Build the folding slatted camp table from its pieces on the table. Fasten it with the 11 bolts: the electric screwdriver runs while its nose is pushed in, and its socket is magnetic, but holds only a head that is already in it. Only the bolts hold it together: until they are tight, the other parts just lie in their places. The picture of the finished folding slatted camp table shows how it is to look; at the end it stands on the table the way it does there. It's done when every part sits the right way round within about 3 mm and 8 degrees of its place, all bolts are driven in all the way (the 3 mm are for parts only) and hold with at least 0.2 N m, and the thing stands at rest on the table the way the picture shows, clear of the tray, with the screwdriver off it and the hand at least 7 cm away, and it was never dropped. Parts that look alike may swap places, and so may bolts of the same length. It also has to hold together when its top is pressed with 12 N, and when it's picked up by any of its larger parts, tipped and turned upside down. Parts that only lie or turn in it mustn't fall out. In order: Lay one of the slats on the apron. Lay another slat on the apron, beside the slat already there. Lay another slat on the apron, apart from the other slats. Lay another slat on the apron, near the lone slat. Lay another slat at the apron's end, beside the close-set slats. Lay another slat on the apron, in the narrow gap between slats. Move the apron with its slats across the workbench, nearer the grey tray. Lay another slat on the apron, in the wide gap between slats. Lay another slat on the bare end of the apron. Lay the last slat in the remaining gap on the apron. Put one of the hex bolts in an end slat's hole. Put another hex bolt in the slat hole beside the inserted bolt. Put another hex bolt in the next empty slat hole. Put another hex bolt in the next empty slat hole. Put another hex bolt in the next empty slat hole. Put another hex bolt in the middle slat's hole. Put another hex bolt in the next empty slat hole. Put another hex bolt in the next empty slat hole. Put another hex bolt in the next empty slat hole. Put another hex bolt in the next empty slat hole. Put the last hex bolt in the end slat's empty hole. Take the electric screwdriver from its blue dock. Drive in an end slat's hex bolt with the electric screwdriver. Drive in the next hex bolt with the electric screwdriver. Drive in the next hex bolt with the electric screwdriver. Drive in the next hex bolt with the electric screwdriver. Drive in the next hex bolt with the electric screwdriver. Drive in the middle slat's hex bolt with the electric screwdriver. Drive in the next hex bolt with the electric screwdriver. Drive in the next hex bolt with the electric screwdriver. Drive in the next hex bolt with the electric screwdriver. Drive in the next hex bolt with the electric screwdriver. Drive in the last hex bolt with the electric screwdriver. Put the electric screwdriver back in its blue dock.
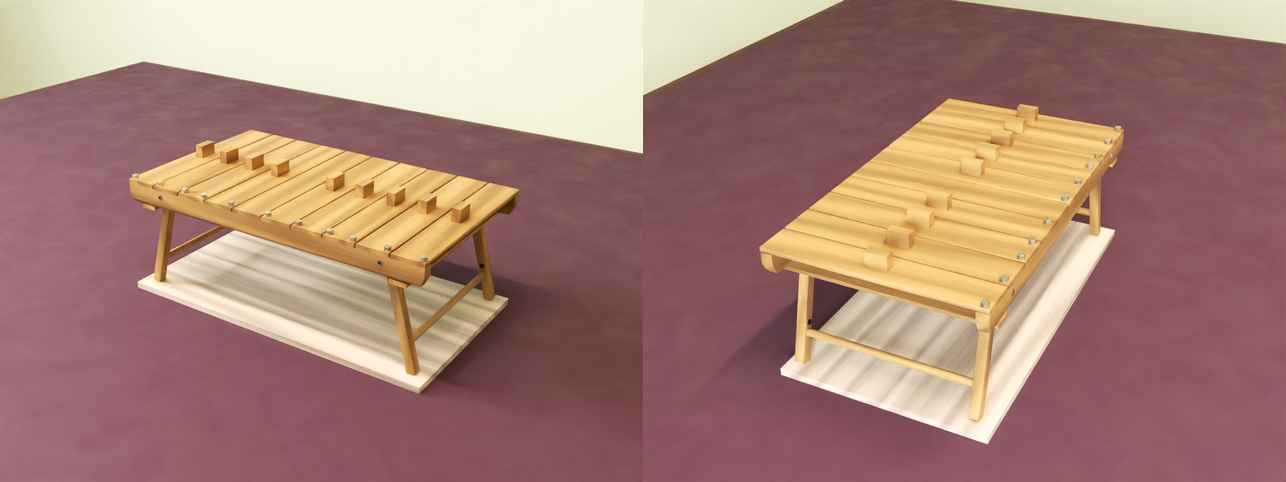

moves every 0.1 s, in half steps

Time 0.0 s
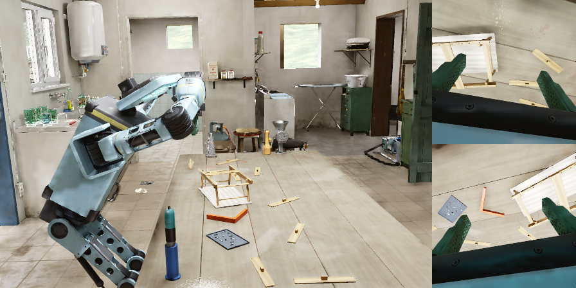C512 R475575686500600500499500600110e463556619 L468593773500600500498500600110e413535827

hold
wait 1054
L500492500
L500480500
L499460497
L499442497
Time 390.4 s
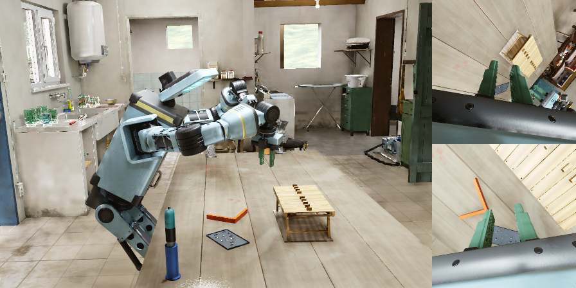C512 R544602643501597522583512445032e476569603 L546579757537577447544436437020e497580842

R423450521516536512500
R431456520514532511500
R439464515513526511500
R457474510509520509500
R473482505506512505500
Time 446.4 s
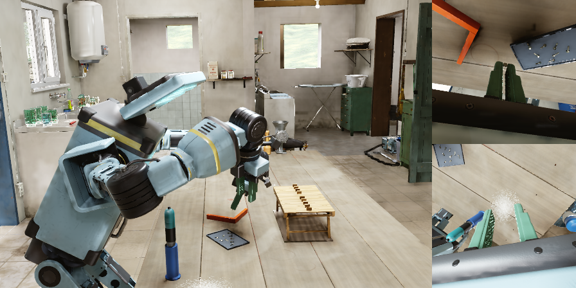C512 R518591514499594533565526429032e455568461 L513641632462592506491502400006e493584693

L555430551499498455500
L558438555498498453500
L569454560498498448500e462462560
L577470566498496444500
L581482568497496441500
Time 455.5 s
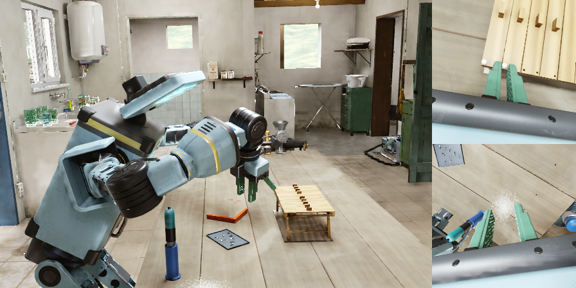C512 R518591514499594533565526429032e455568461 L557636668562578500500500400010e470584724

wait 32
L500498500
L500488500
L500474500
L499452497501500503500
L494438490502500505500
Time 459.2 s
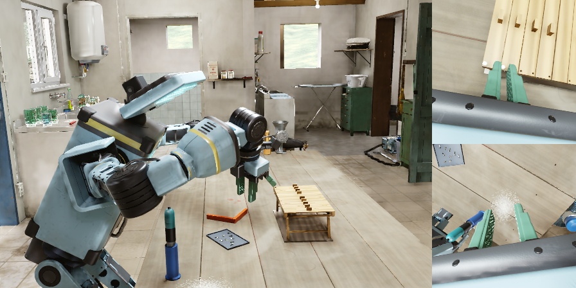C512 R518591514499594533565526429032e455568461 L557630667562579500500500400010e470581724

L469456463507504523500e527462477
L443488435512508544500
L433504419514510553500
L428508414515510556500
L425504415513512555500
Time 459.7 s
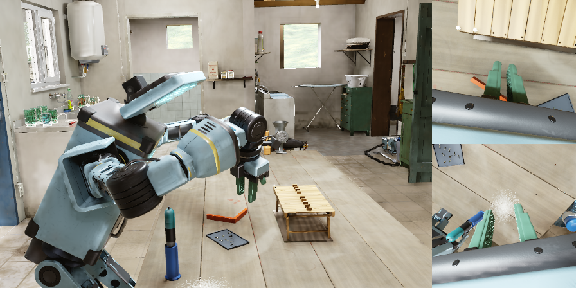C512 R518591514499594533565526429032e455568461 L542625651529595506491509401010e483574711

L425502417511512556500
L427510416509510555500
L431524418507510554500e545510411
L438542426506510552500
L443556435504510546500e529530421
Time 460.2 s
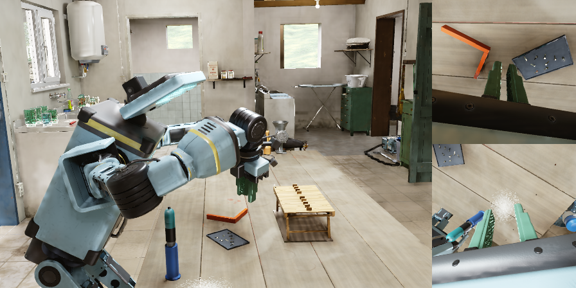C512 R518591514499594533565526429032e455568461 L523630629480597514475509403010e495575687

L448566442503508539500e520528430
L453574446501506534500
L456572452500506531500
L462566459500506527500
L474548472501504521500
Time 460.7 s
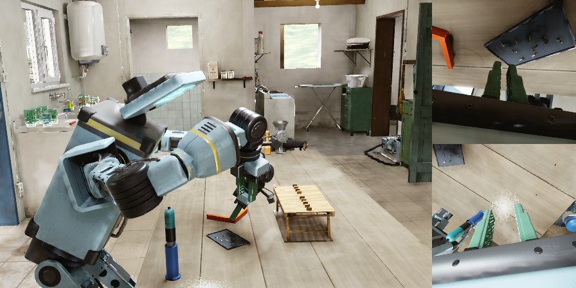C512 R518591514499594533565526429032e455568461 L510649615451585519467502406010e499588669

L484528483501502512500
L493512492500500504500
hold
hold
hold
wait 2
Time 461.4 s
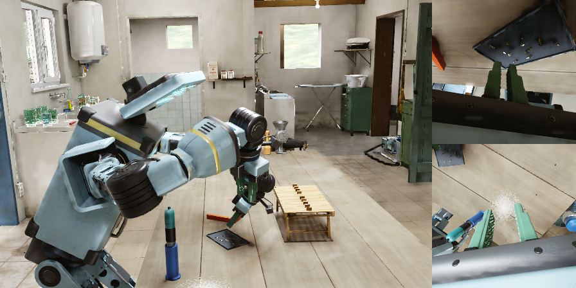C512 R518591514499594533565526429032e455568461 L507652612446582520466500406010e498591666

hold
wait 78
L500508500
L502518501
L503528499
L504536500
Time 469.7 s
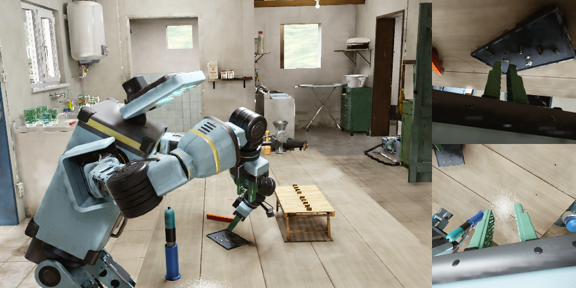C512 R518591514499594533565526429032e455568461 L508656612446582520466500406010e498593665

L502532501
L502522501
L500516500
L498514499
hold
